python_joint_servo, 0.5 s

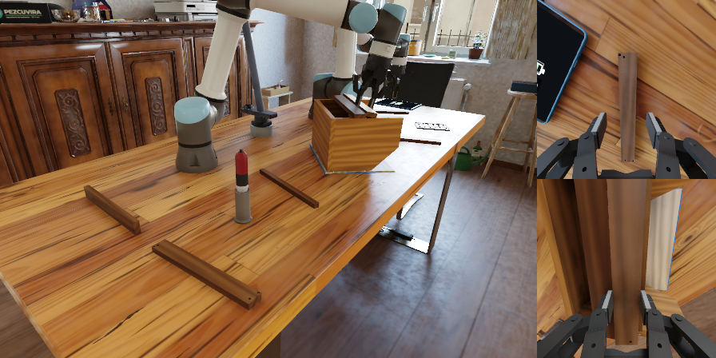R joints 31 19 83 91 93 -103, 486 -18 226, -15 -14 -98, 70 68 -20, 36. L joints -74 -3 131 127 90 -43, 295 756 110, 0 1 -100, 52 -86 -1, 55. Camera 989 -1130 489, -58 69 -43, 76 64 1
right.servo_j([0.546, 0.338, 1.446, 1.581, 1.620, -1.791])
right.gripper.move(0.036)
left.servo_j([-1.291, -0.061, 2.279, 2.221, 1.569, -0.748])
left.gripper.move(0.055)

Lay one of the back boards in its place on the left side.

right.servo_j([0.546, 0.340, 1.441, 1.567, 1.622, -1.790])
right.gripper.move(0.051)
